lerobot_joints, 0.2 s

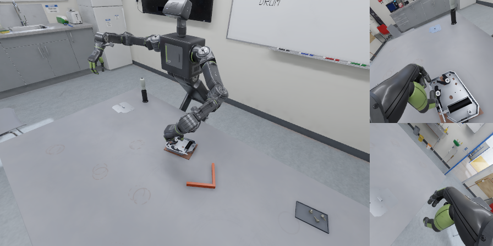R joints 68 81 -55 109 83 -67 13, 467 -378 243, 0 0 -100, 97 25 0, 37, tips 15 21 124, 24 73 125, 6 73 125, -10 40 66, -22 40 59. L joints 56 49 -42 55 97 -98 -71, 487 384 93, -24 -3 -97, -26 96 4, 12, tips 17 -28 107, 17 -67 108, 6 -43 74, -10 -40 66, -21 -39 59. Torso joints 385. Base. Camera 945 834 714, -59 -50 -63, -66 75 2
{"right_j1.pos": 68.3, "right_j2.pos": 81.2, "right_j3.pos": -55.3, "right_j4.pos": 109.1, "right_j5.pos": 83.3, "right_j6.pos": -67.2, "right_j7.pos": 12.9, "right_grip.pos": 38, "right_thumb_x.pos": 15.3, "right_thumb_y.pos": 21.0, "right_thumb_z.pos": 124.2, "right_index_x.pos": 23.9, "right_index_y.pos": 72.5, "right_index_z.pos": 125.0, "right_middle_x.pos": 6.1, "right_middle_y.pos": 72.6, "right_middle_z.pos": 125.1, "right_ring_x.pos": -9.9, "right_ring_y.pos": 39.9, "right_ring_z.pos": 66.1, "right_little_x.pos": -21.5, "right_little_y.pos": 39.5, "right_little_z.pos": 59.4, "left_j1.pos": 56.0, "left_j2.pos": 49.3, "left_j3.pos": -41.7, "left_j4.pos": 54.8, "left_j5.pos": 97.0, "left_j6.pos": -97.9, "left_j7.pos": -70.9, "left_grip.pos": 13, "left_thumb_x.pos": 16.9, "left_thumb_y.pos": -27.8, "left_thumb_z.pos": 106.7, "left_index_x.pos": 17.2, "left_index_y.pos": -66.7, "left_index_z.pos": 107.9, "left_middle_x.pos": 6.3, "left_middle_y.pos": -43.4, "left_middle_z.pos": 73.8, "left_ring_x.pos": -9.9, "left_ring_y.pos": -39.6, "left_ring_z.pos": 66.2, "left_little_x.pos": -20.9, "left_little_y.pos": -38.9, "left_little_z.pos": 59.4, "t1.pos": 385.1, "forward.pos": 0.0, "left.pos": 0.0, "turn_left.pos": 0.0}

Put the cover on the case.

{"right_j1.pos": 67.0, "right_j2.pos": 80.6, "right_j3.pos": -56.2, "right_j4.pos": 112.0, "right_j5.pos": 79.6, "right_j6.pos": -66.1, "right_j7.pos": 18.4, "right_grip.pos": 22, "right_thumb_x.pos": 15.3, "right_thumb_y.pos": 30.0, "right_thumb_z.pos": 123.2, "right_index_x.pos": 22.9, "right_index_y.pos": 69.5, "right_index_z.pos": 125.0, "right_middle_x.pos": 6.1, "right_middle_y.pos": 68.6, "right_middle_z.pos": 124.1, "right_ring_x.pos": -9.9, "right_ring_y.pos": 39.9, "right_ring_z.pos": 65.6, "right_little_x.pos": -21.3, "right_little_y.pos": 39.5, "right_little_z.pos": 58.9, "left_j1.pos": 57.2, "left_j2.pos": 49.6, "left_j3.pos": -41.4, "left_j4.pos": 55.6, "left_j5.pos": 97.0, "left_j6.pos": -99.1, "left_j7.pos": -69.5, "left_grip.pos": 13, "left_thumb_x.pos": 16.8, "left_thumb_y.pos": -27.3, "left_thumb_z.pos": 106.9, "left_index_x.pos": 17.8, "left_index_y.pos": -66.3, "left_index_z.pos": 108.0, "left_middle_x.pos": 6.3, "left_middle_y.pos": -43.5, "left_middle_z.pos": 73.9, "left_ring_x.pos": -9.9, "left_ring_y.pos": -39.7, "left_ring_z.pos": 66.4, "left_little_x.pos": -20.7, "left_little_y.pos": -38.9, "left_little_z.pos": 59.4, "t1.pos": 385.0, "forward.pos": 0.0, "left.pos": 0.2, "turn_left.pos": 0.0}
